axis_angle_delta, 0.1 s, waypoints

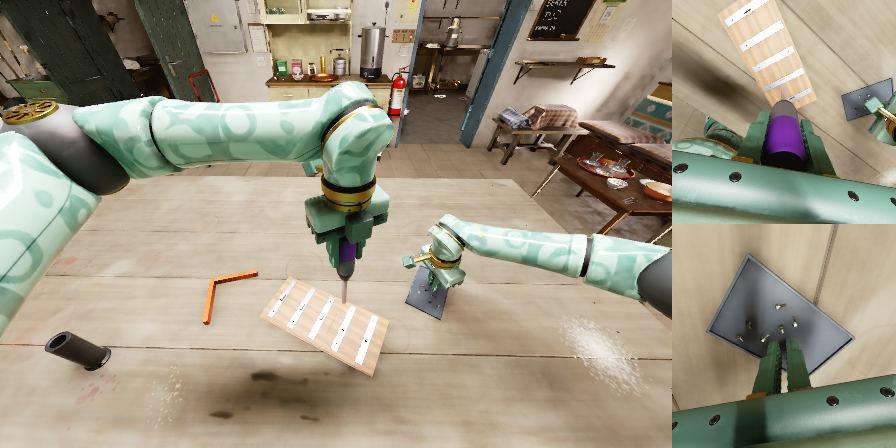R 515 -264 792, 5 -13 -99, 94 35 0, 8. L 408 -9 1044, -1 -1 -100, 43 -90 0, 33. Base. Camera 163 2 1345, 73 2 -68, 2 -100 0

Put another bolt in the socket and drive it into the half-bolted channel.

right position: -0.1 0.1 -0.3; rotation: 0.90 0.42 0.14 0.6; gripper: 0.9
left position: 0.0 0.0 0.1; rotation: 0.02 -0.14 0.99 0.9; gripper: 2.3
base: 0.0 0.0 0.0
